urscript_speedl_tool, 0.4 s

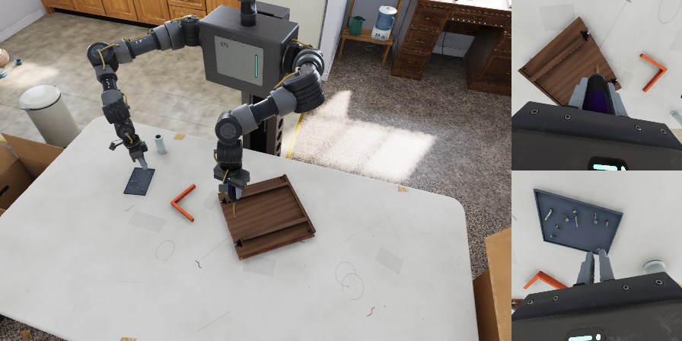R -481 1111 968, 17 98 -10, -34 15 93, 10. L -69 927 685, 0 100 0, -89 0 45, 33. Base. Camera 1166, 1 76 65, 100 -1 0

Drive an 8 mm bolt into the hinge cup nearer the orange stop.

speedl(in_tool([0.056, 0.035, 0.031, -0.25, 0.28, 0.64]), a=5) # right
rq_move(221) # right
speedl(in_tool([0.069, -0.140, 0.034, 0.00, 0.00, 0.00]), a=5) # left
rq_move(254) # left
set_base([0.000, 0.000, 0.000])
